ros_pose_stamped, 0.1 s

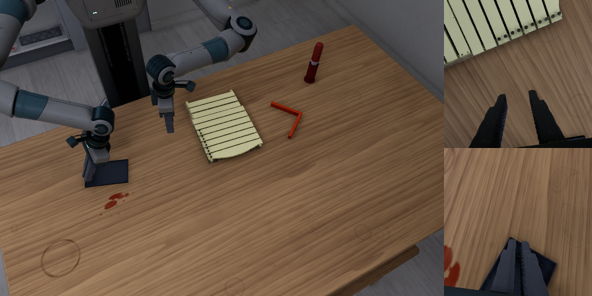R 600 -302 38, 2 -44 -90, -100 -5 1, 8. L 577 20 115, 0 0 -100, 94 -34 0, 36. Base. Camera 1363 -197 1133, -50 27 -82, 46 89 2
right_pose: {position: {x: 0.5995, y: -0.3023, z: 0.0380}, orientation: {x: 0.708, y: -0.669, z: 0.161, w: 0.156}}
right_gripper: {position: 0.0080}
left_pose: {position: {x: 0.5767, y: 0.0203, z: 0.1149}, orientation: {x: 0.818, y: 0.575, z: 0.001, w: 0.001}}
left_gripper: {position: 0.0362}
base: {forward: 0.0000, left: 0.0000, turn_left: 0.000}

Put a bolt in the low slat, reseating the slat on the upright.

right_pose: {position: {x: 0.6017, y: -0.3015, z: 0.0372}, orientation: {x: 0.821, y: -0.529, z: 0.184, w: 0.115}}
right_gripper: {position: 0.0090}
left_pose: {position: {x: 0.5769, y: 0.0204, z: 0.1150}, orientation: {x: 0.818, y: 0.575, z: 0.001, w: 0.001}}
